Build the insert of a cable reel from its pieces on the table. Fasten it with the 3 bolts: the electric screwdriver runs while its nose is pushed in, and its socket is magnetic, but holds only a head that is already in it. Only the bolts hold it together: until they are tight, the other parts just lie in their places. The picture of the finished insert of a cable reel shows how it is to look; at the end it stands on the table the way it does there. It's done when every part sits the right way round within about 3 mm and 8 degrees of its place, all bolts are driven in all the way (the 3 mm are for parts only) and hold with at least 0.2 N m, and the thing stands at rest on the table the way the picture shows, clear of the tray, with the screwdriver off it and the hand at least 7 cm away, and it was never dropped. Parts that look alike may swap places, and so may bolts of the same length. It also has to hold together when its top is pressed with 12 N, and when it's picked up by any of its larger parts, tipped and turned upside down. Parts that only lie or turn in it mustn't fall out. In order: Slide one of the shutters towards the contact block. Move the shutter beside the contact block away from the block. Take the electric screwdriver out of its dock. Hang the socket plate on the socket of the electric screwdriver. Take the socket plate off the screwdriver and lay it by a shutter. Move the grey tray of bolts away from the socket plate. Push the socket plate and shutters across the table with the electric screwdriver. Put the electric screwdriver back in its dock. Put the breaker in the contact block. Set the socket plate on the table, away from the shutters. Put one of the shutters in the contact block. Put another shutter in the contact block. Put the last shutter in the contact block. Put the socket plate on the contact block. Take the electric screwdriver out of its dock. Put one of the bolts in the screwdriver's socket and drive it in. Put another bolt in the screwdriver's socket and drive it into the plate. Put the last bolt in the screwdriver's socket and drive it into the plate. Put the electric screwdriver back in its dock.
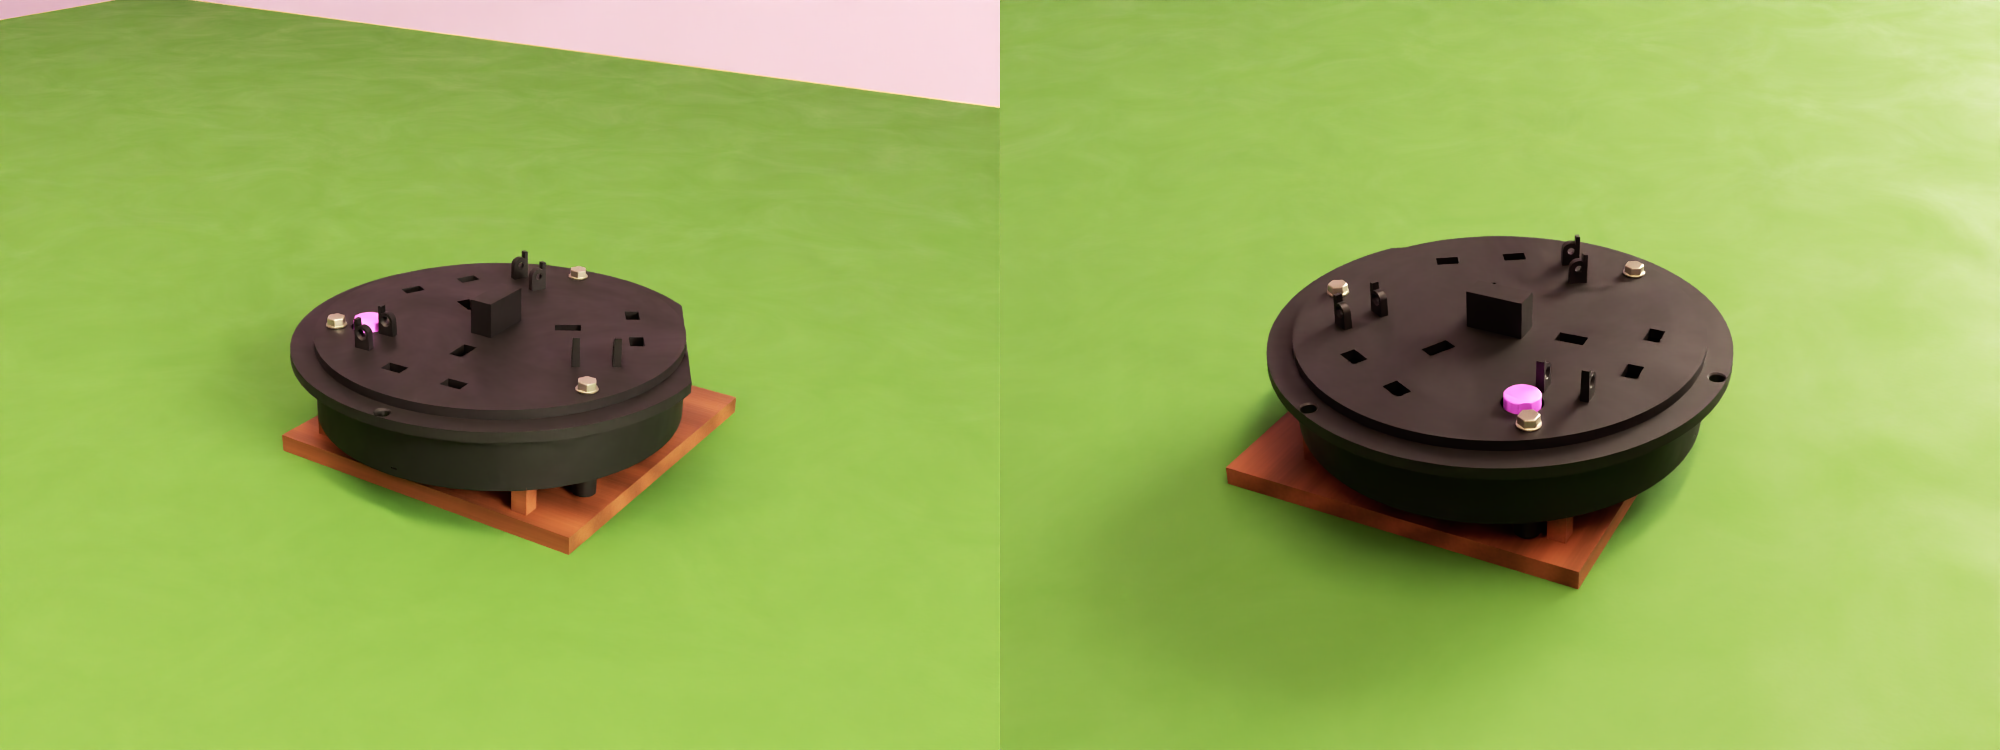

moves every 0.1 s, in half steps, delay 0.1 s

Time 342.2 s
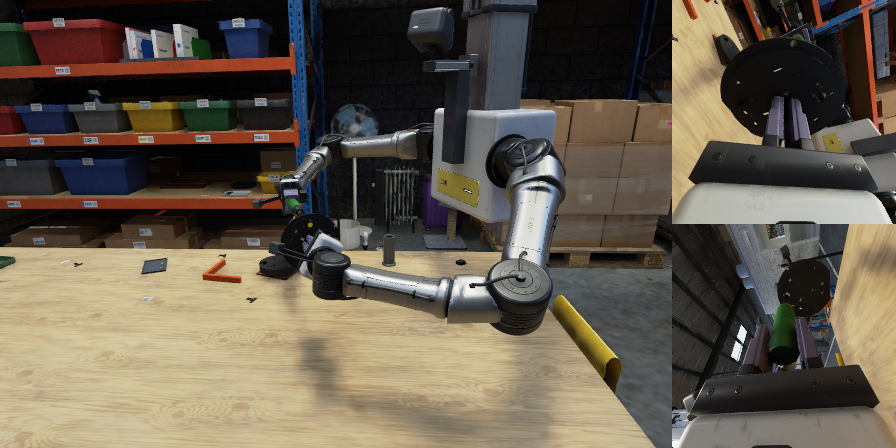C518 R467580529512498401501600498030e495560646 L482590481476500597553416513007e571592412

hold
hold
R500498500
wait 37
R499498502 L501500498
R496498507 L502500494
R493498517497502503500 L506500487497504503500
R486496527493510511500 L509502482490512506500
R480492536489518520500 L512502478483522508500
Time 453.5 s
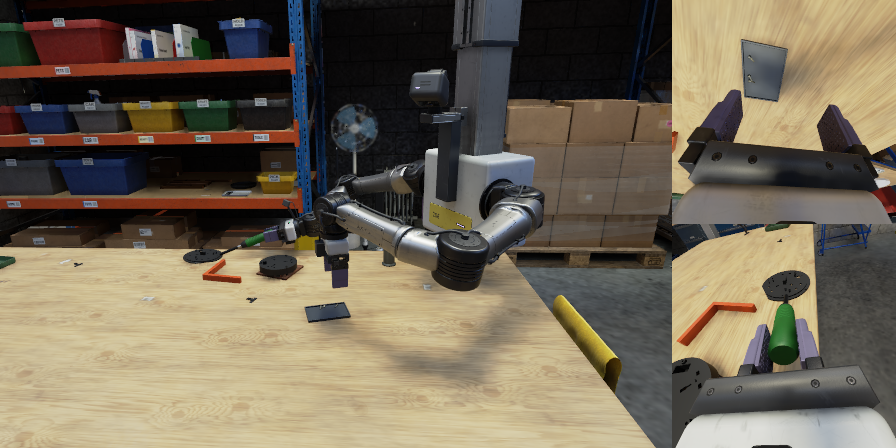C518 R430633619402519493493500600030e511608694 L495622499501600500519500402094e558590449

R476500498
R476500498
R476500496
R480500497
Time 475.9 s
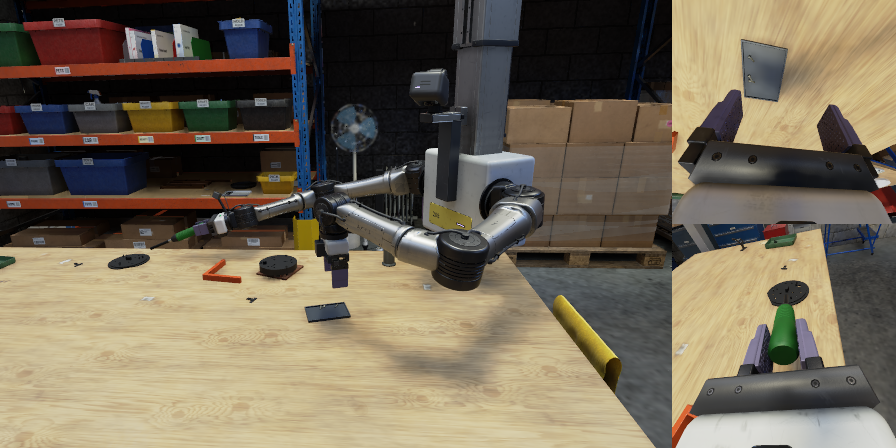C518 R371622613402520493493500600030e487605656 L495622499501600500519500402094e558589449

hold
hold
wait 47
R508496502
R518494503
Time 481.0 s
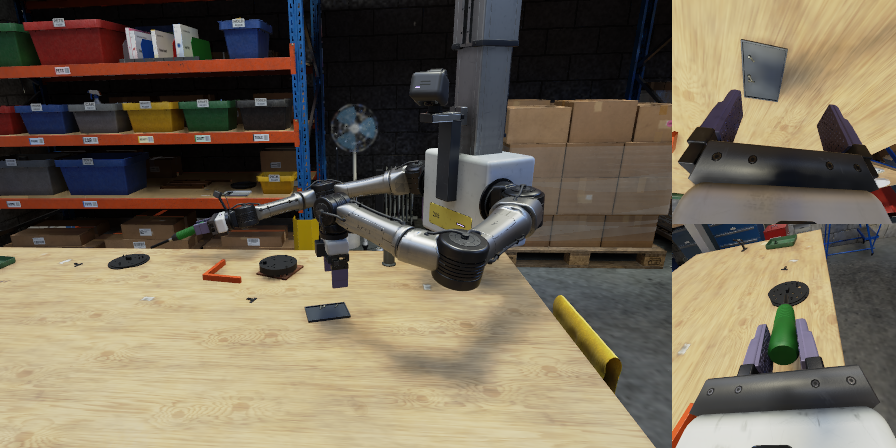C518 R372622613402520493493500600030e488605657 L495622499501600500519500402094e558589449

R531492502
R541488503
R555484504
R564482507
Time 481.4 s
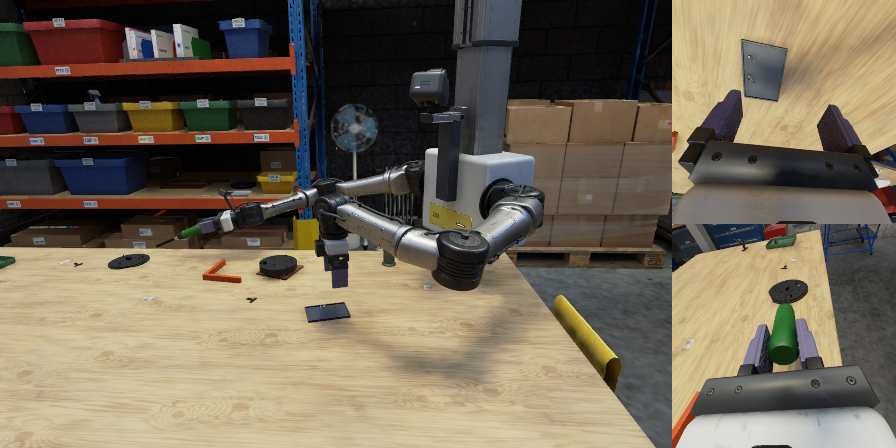C518 R379620614402520494494500600030e491605666 L495622499501600500519500402094e558589449

R569482506
R569480506
R561482504
R553484504
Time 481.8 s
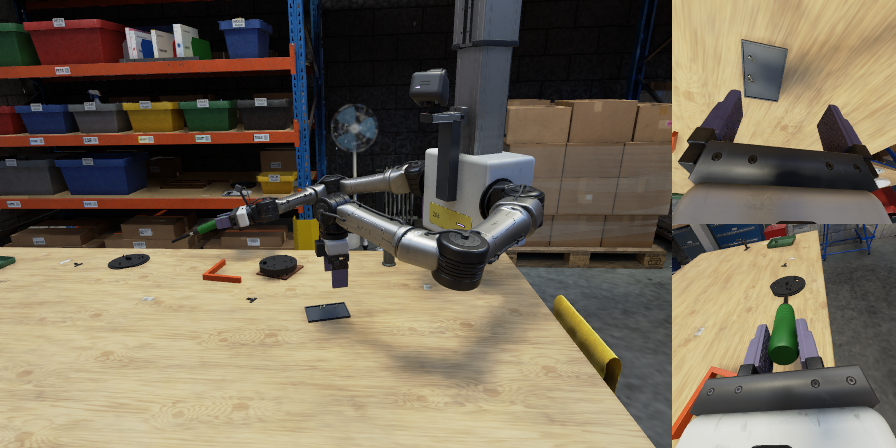C518 R394617615402520494493500600030e497603677 L495622499501600500519500402094e558589449

R537488502
R525492500
hold
R502498501
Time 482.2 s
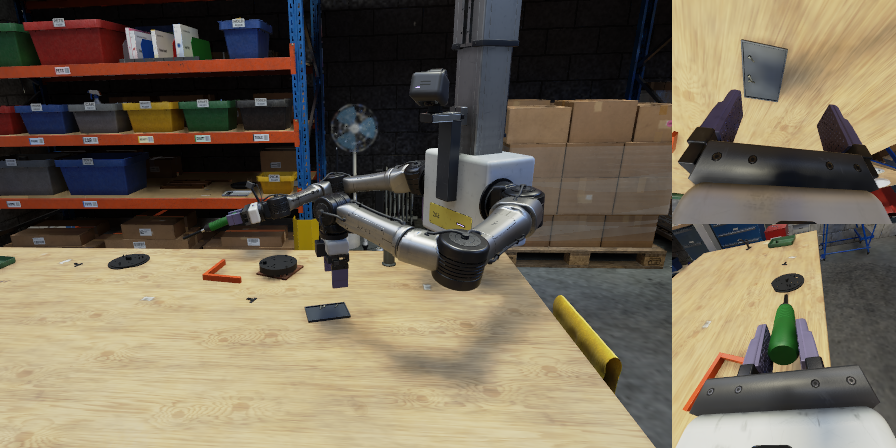C518 R402615615402520493493500600030e499603681 L495622499501600500519500402094e558589449

hold
R500498500
hold
R500496500 L500498500
R498488499e498482499 L498488499
R498472499 L498474501
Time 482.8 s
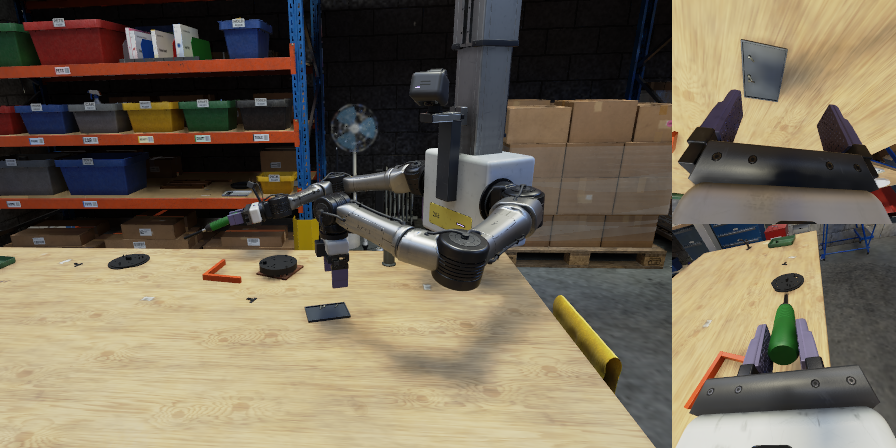C518 R402615615402520493493500600030e499601681 L495621499501600500519500402094e558589449

R498456499e500456500 L498460501e500460500
R500448500e500446500 L500450500e501448498
R500436500e502436499 L500438500e502436499
R498438499e502438499 L498438499e500438500
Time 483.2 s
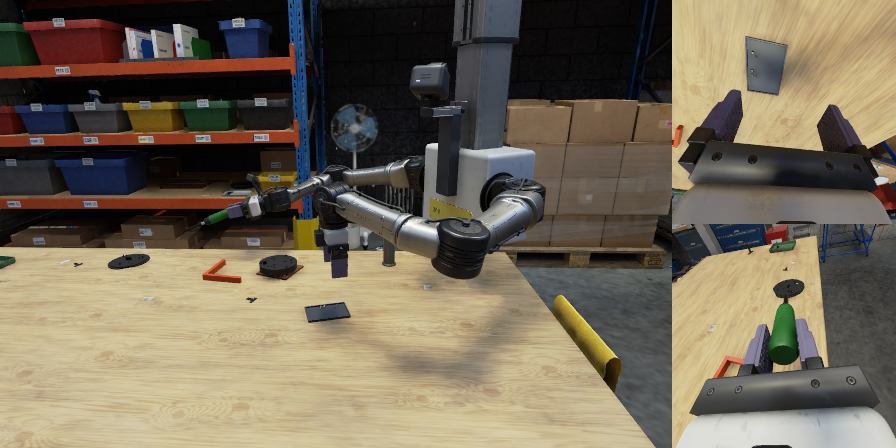C518 R402605615402520493493500600030e499590682 L495612499501600500519500402094e558578449

R498436501e503436497 L498436499e500436500
R499440502e505440497 L500442500e502440501
R500448500e505448497 L500450500e502450501
R500460500e505460495 L500462500
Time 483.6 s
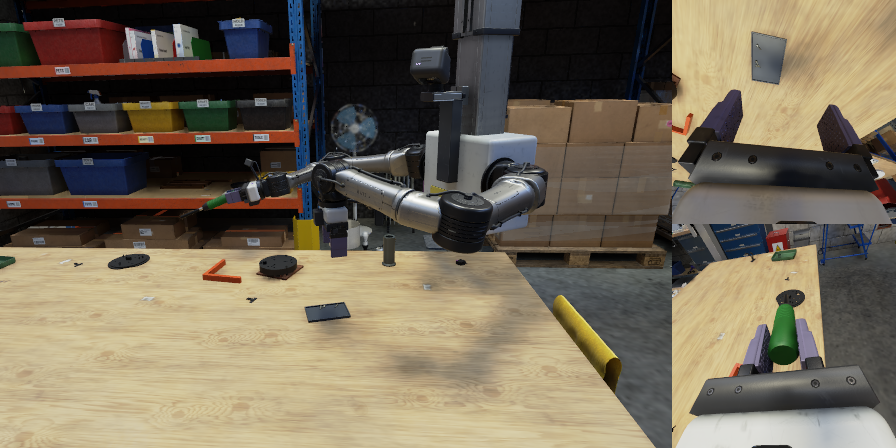C518 R402592615402520493493500600030e498578682 L495599499501600500519500402094e558566449

R500474500 L500476500
hold
hold
hold
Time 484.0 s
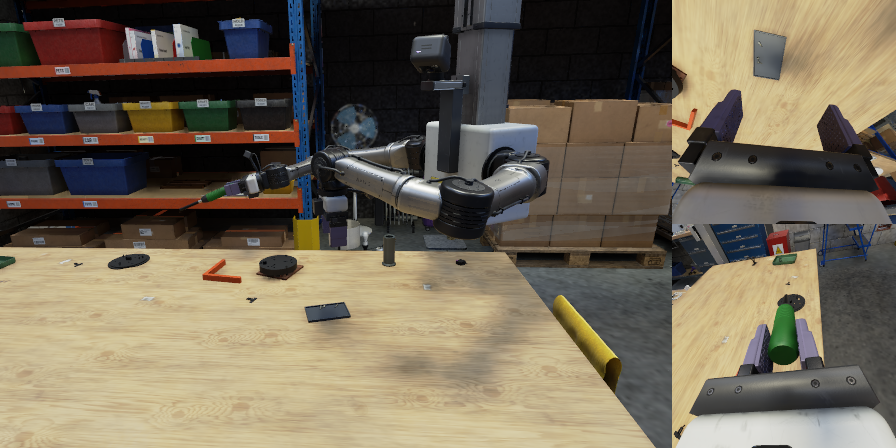C518 R402588615402520493493500600030e498575682 L495595499501600500519500402094e558563449

hold
hold
hold
hold
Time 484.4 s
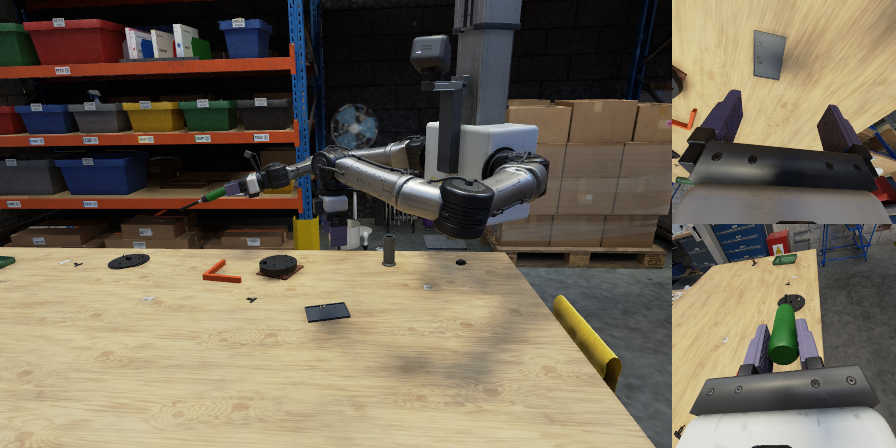C518 R402588615402520493493500600030e498575682 L495595499501600500519500402094e558563449

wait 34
R503500495501500498500 L495500503501502504460
R509500484502498494500 L492502508501506513460
R521500468503496488500 L484506514500512523460
R534498451505494481500 L475508522500518537460
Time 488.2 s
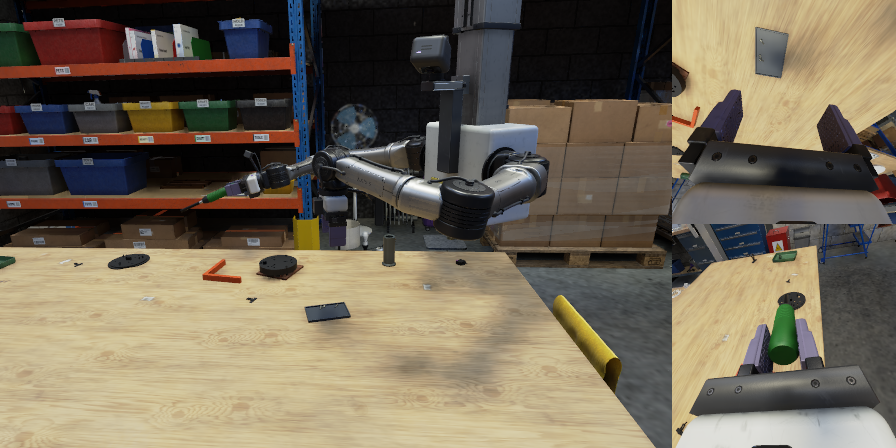C518 R403588613403523493493500600030e498574681 L494595500494600500516501401085e558564448

R547498434507494473500 L469510531501524550465
R557500418509492467500 L463512536500530560500
R564500407510490463500 L460510541503534567500
R567498406508490463500 L461508545505534568500
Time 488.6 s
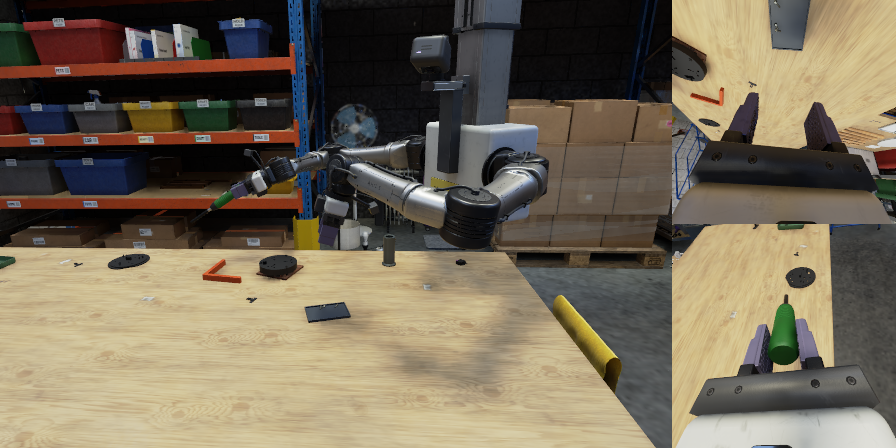C518 R414589598411545490487497599030e493571673 L487597507458591505496504400049e562570445

R566496410508490463500 L462506548509534567500
R565498412510490463500 L464506548515534566500e529564491
R565500412510490461500e470474426 L464504548522534566500
R568498409508492461500 L465504546526534565500
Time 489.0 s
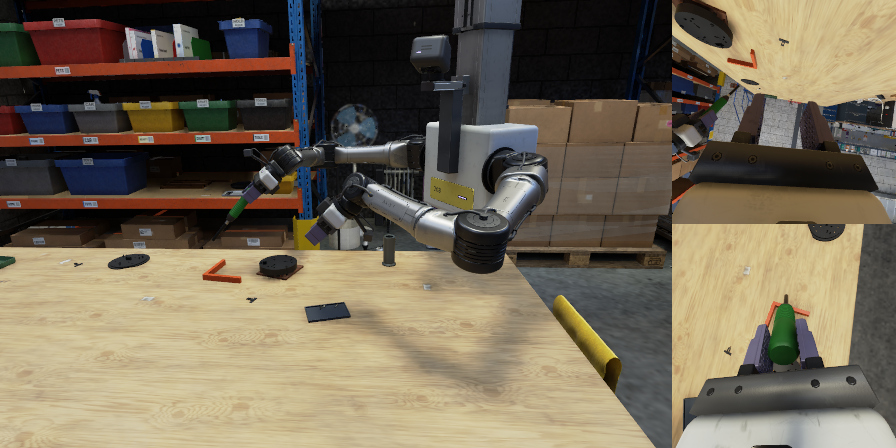C518 R428589579428569488479495598030e486567659 L479599517425560527470504405046e568583444

R568494410508492463500 L467502545527532561500
R566498414510490463500 L471506546526530557500
R566494414510490463500 L472504544524526550500
R565494412508490463500 L469506539519522538500
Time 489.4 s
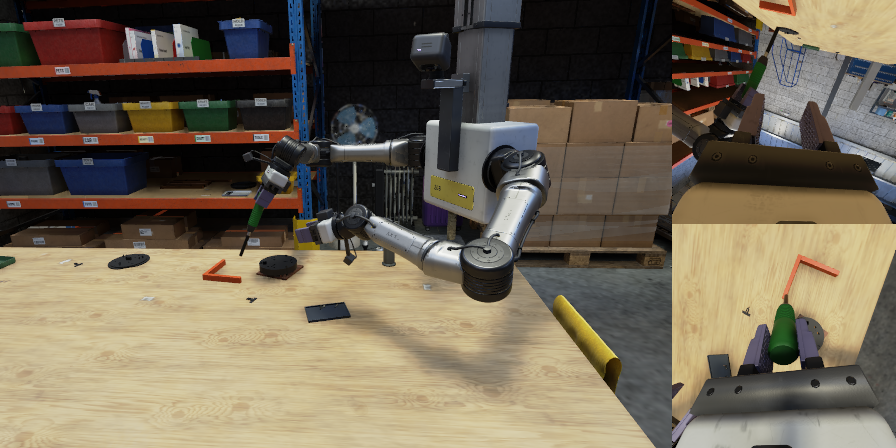C518 R443588560452587490471495595030e482563641 L473599527417518553447503415046e571601449

R563494413508492463500 L469504529512514524500
R558496422509492467500 L474500520507506512500
R550496437507494475500 L482500514503502505500
R537500454503496480500 L490500508
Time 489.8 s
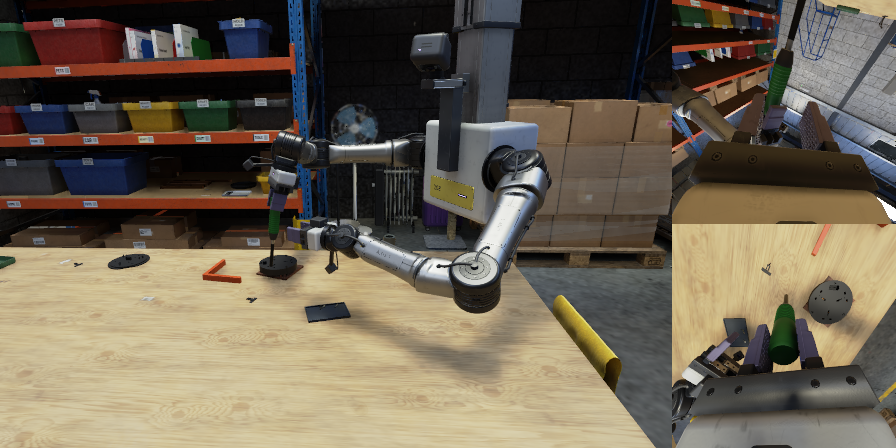C518 R456587543476597493464498593030e481562623 L467600533420501561439501420046e567605455

R520500472501496488500 L495500503
R507500488 L498500501
R501498498501500498500
hold
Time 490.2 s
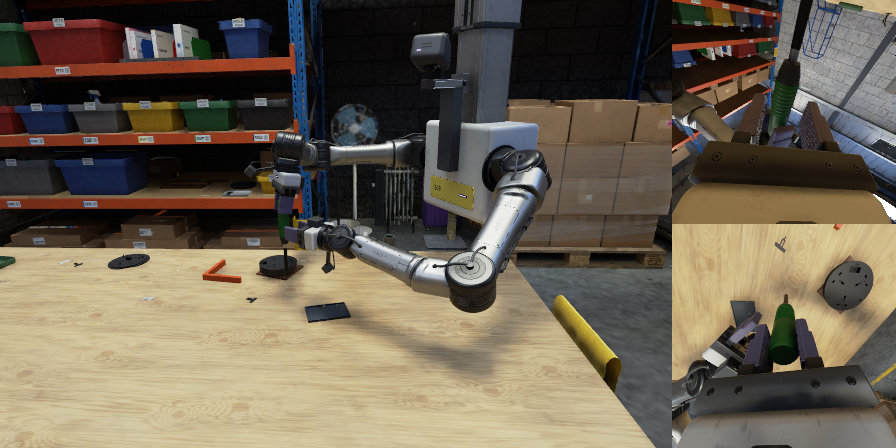C518 R460588538484598494462500592030e481562619 L466600533420501561439500420046e567605455

R500498500
hold
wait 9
L497500503
L492500506
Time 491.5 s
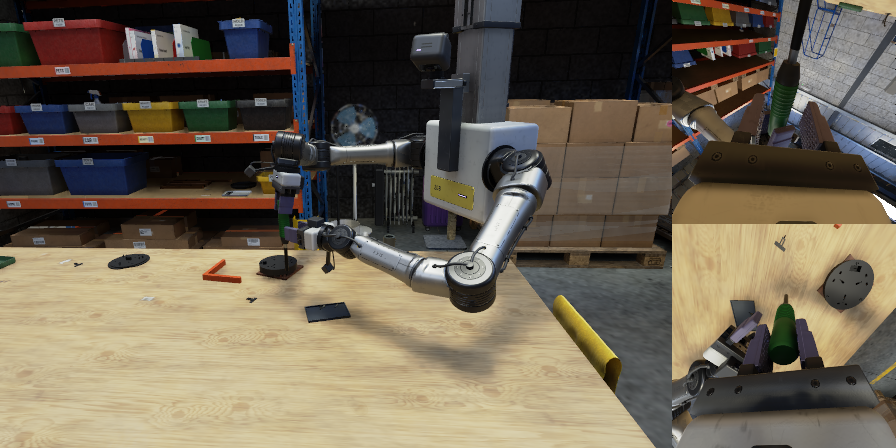C518 R460588538484599494462500593030e481562619 L466600533420501561439500420046e567605455

L487498509
L482498512
L480500513
L477500517
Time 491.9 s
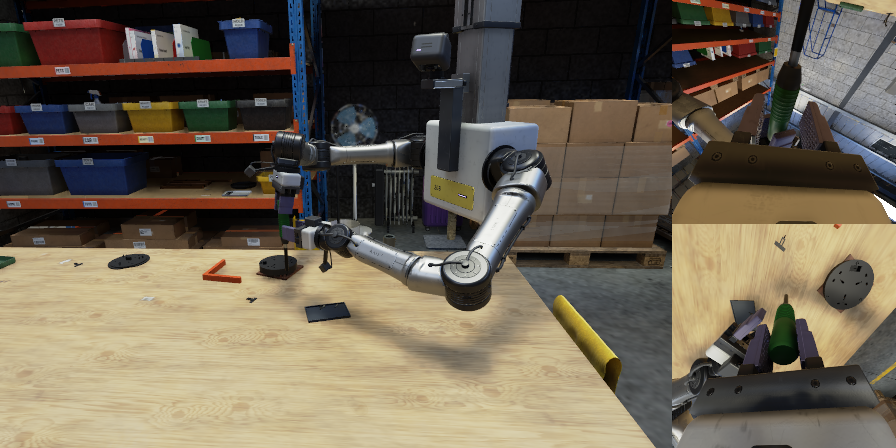C518 R460588538484599494462500593030e481562619 L463600536420501561439500420046e563605458

L474500518
L473502517
L475502514
L480500513
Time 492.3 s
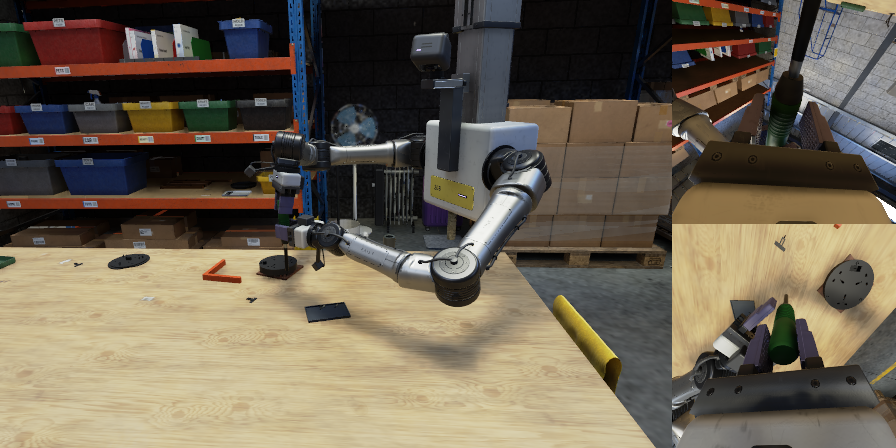C518 R460588538484599494462500593030e481562619 L457600539421501561439500421046e559604462

L487500509
L491500504
hold
hold
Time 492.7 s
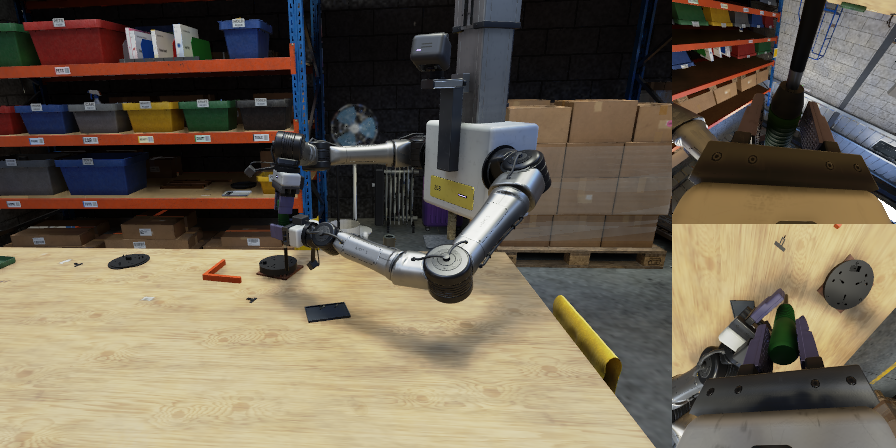C518 R460588538484599494462500593030e481562619 L455600541420501561439500420046e557604464

L500500500500500500460
L500500500500500500460
L500500500500500500460
L498500499500500500460
L498500499
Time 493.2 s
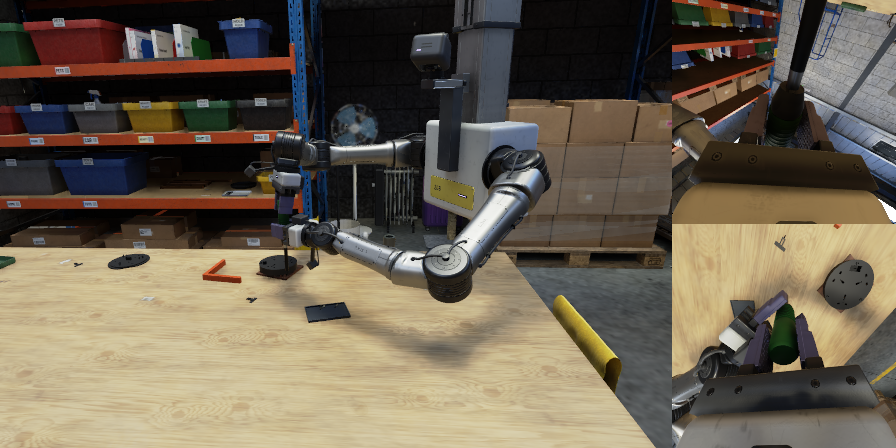C518 R459588538484599494462500593030e481562619 L455600541421501561439500421031e557604464

hold
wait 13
R502500501500500500514
R502500501500500500508
hold
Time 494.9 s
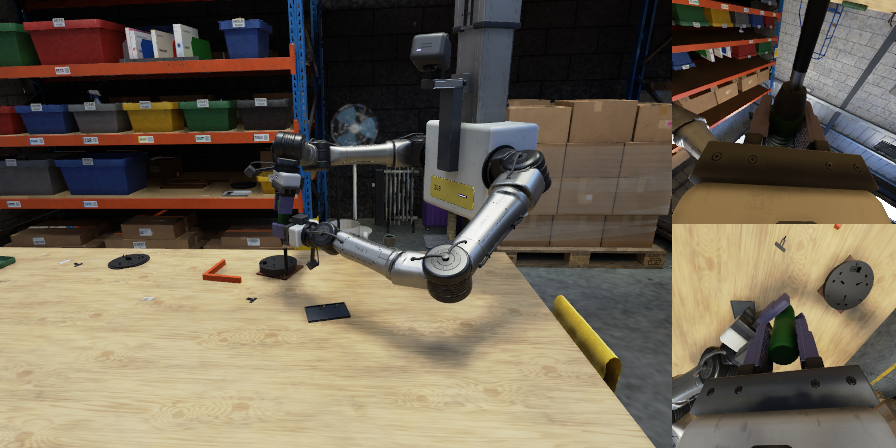C518 R460588538484599494462500593031e481562619 L455600541421501561439500421031e557604464

hold
hold
R498498501
R498494501
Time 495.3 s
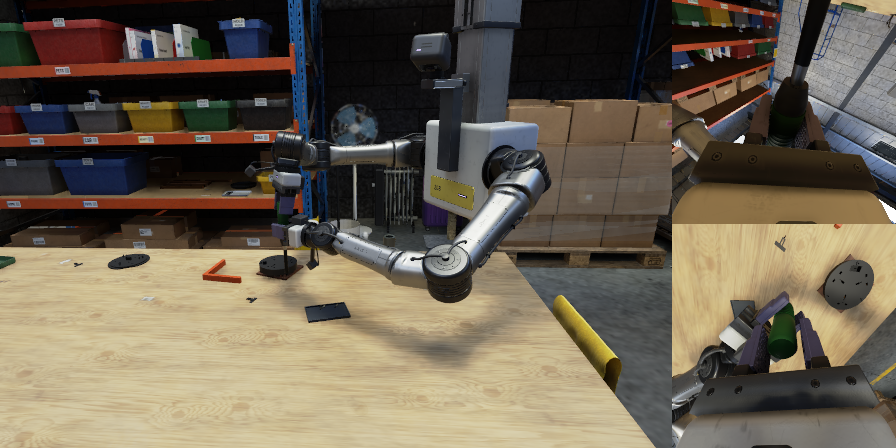C518 R460588538484599494462500593038e481562619 L455600541420501561439501420031e557604464

R498488499501500498500
R498484499
R498482499502500499500
R498482499
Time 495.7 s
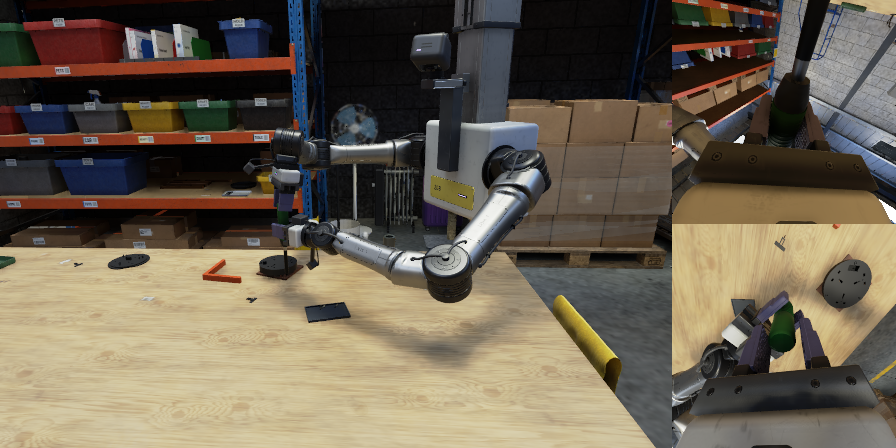C518 R459585538485599495462499593038e481560618 L455600541420501561439501420031e557604464

R498486499
R498490499
hold
R500498500
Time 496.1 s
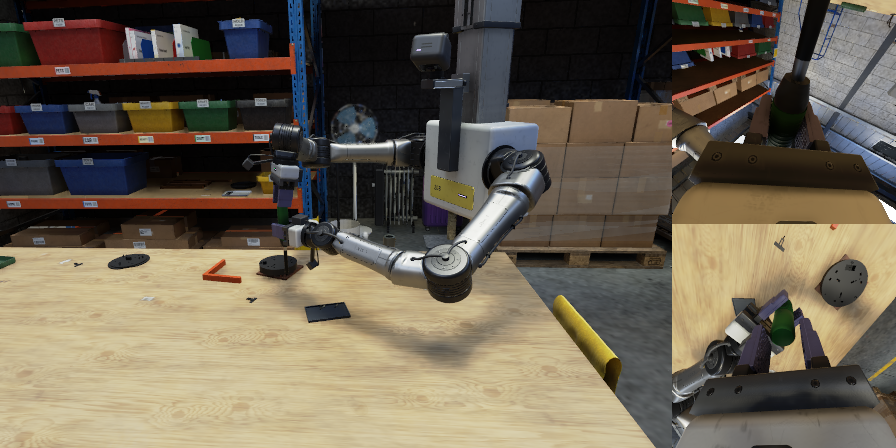C518 R459582538485599495462499593038e481559617 L455600541420501561439501420031e557604464

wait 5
R500500500500500500462
hold
hold
hold
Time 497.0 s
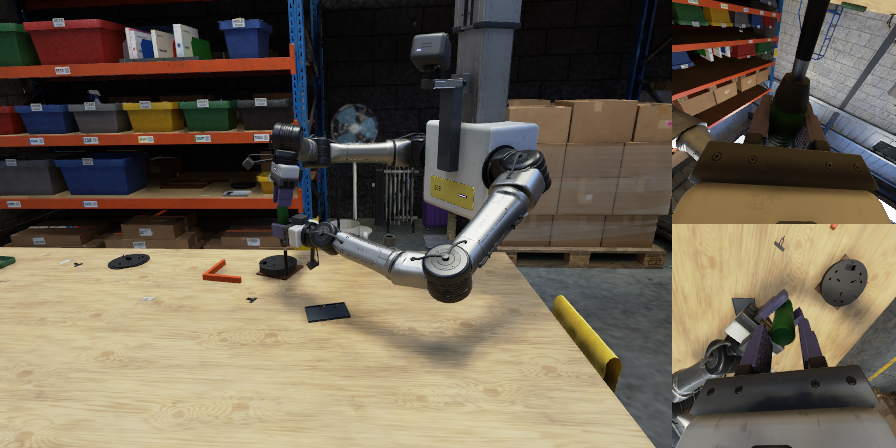C518 R459582538485599495462499592030e481559617 L455600541421501561439500421031e557604464

R498500501
hold
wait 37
R499500502500500500514
R499500502500500500508
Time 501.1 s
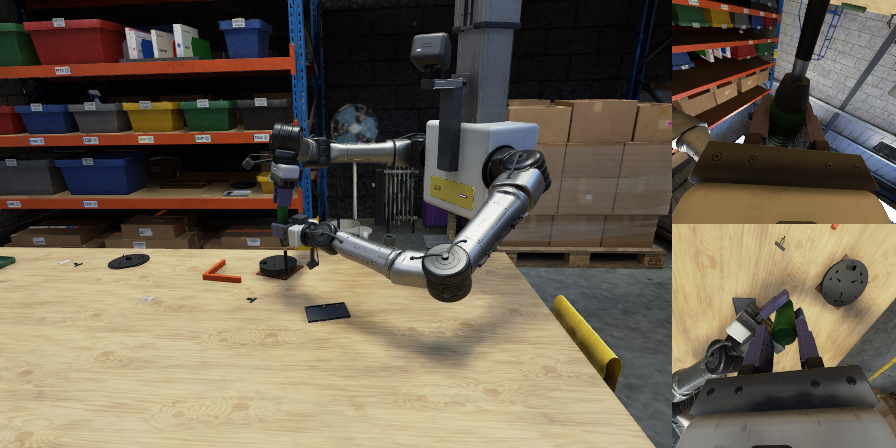C518 R459582538486599495462499592030e481559617 L455600541421501561439500421031e556604464

hold
hold
hold
hold
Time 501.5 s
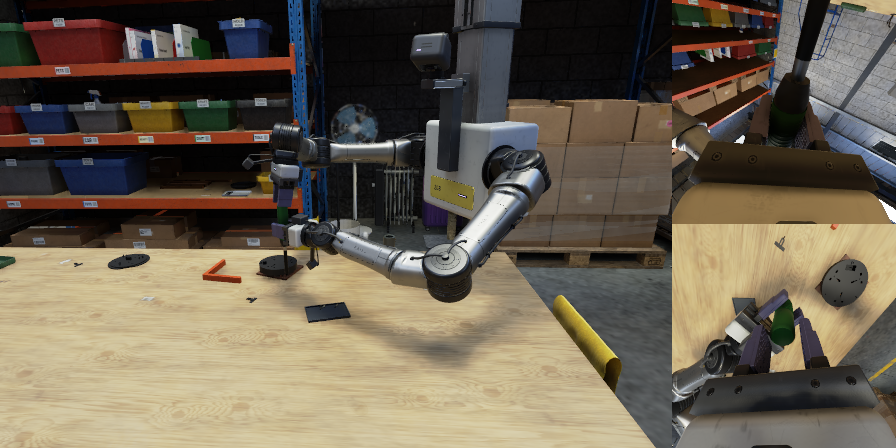C518 R459582538486599495462499592038e481559618 L455600541420501561439501420031e557604464

hold
R501502498
R500504500
R500506500
R499506502
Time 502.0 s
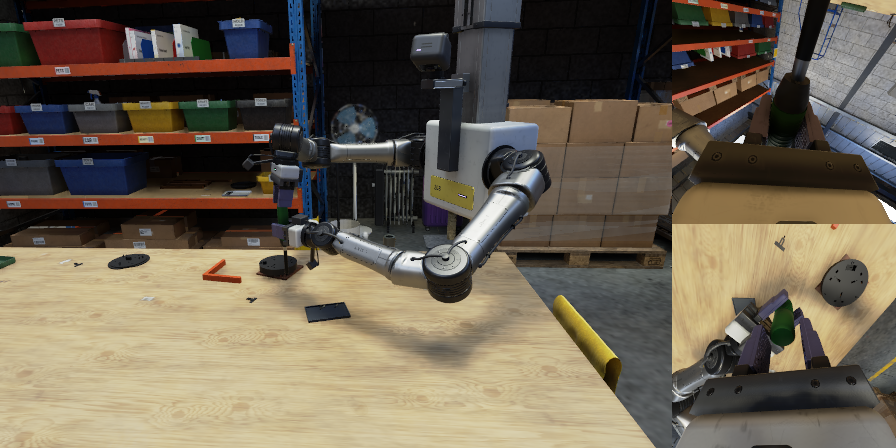C518 R459583538486599495462499592038e481559618 L455600541420501561439501420031e557604464

R500506500502500501500
R500504500
hold
hold
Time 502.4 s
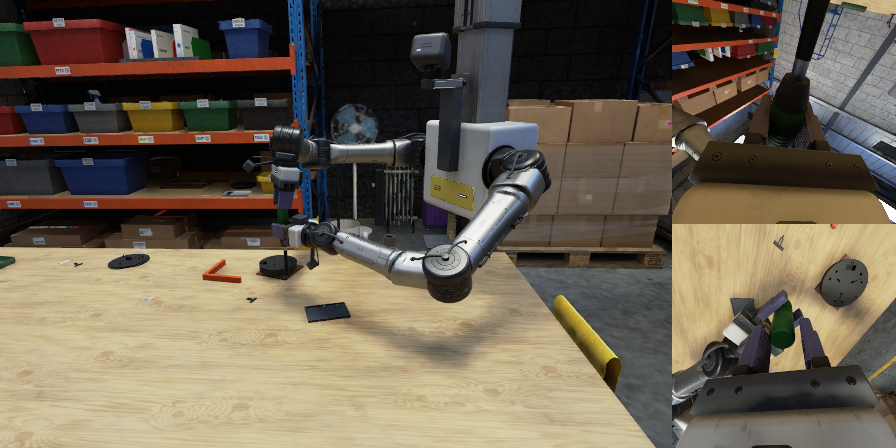C518 R459584538485599496462498592038e481560617 L455600541420501561439501420031e557604464

hold
hold
hold
hold
R500500500500500500462
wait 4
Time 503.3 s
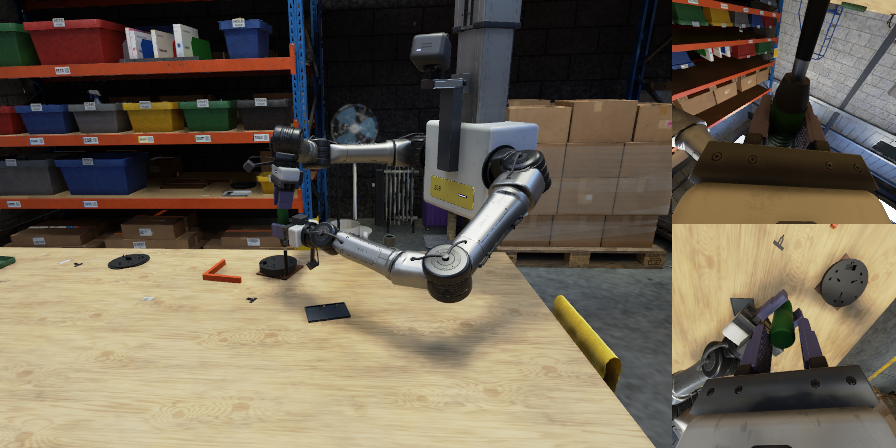C518 R459584538486599495462499592030e481560617 L455600541421501561439500421031e557604464

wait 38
L501498498502500501516
hold
hold
hold
hold
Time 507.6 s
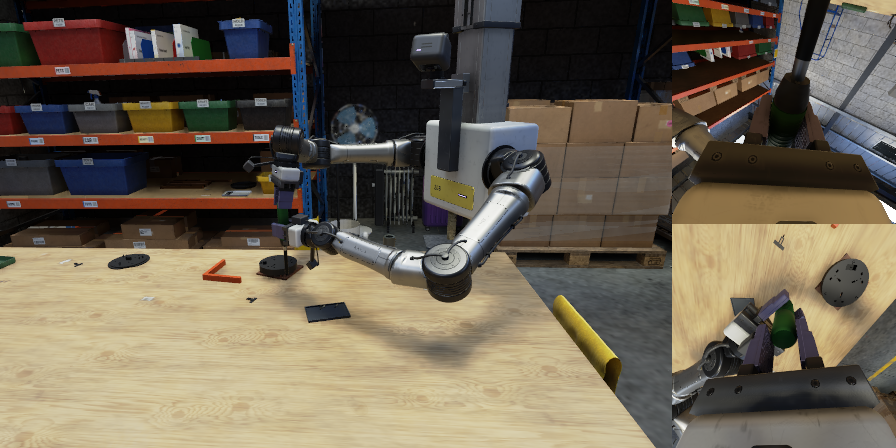C518 R459584538486599496462498592030e481560618 L455600541421501561439500421037e557604464

hold
hold
hold
L502500499
L508500494
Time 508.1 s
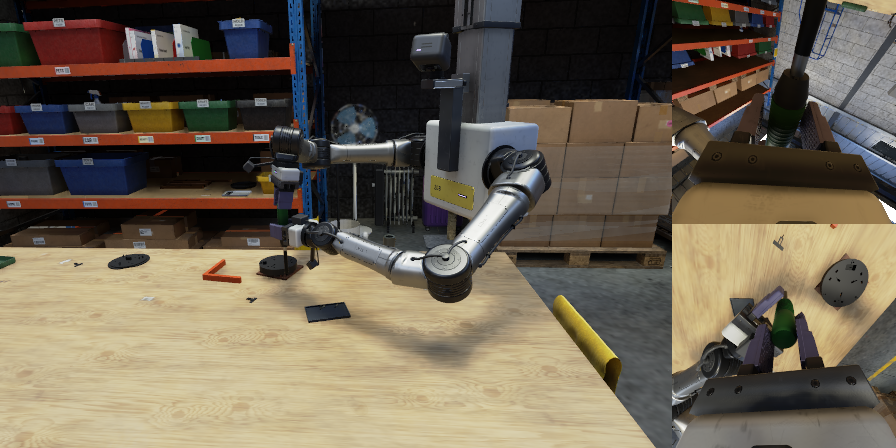C518 R459584538485599496462498592030e481560618 L455600541421500561439501421047e557604464

L514502487
L522502481
L530502473
L539500471
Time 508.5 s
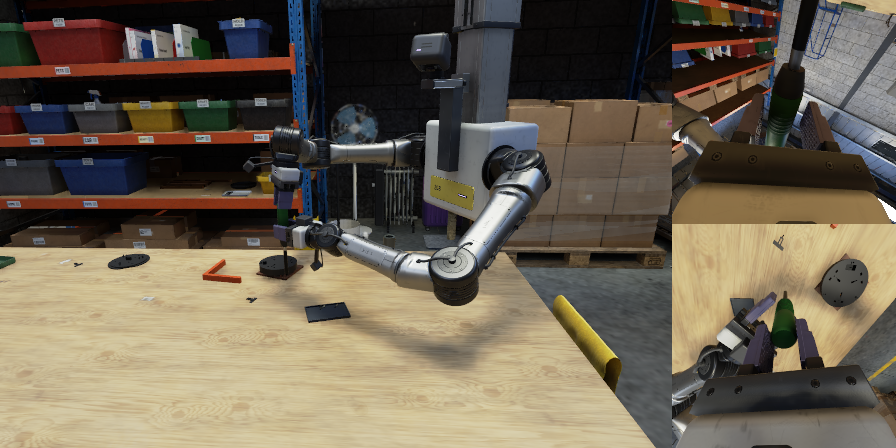C518 R459584538485599496462498592030e481560618 L460600537421500561439501421047e561605460

L541502470
L536500472
L529498479
L518498486
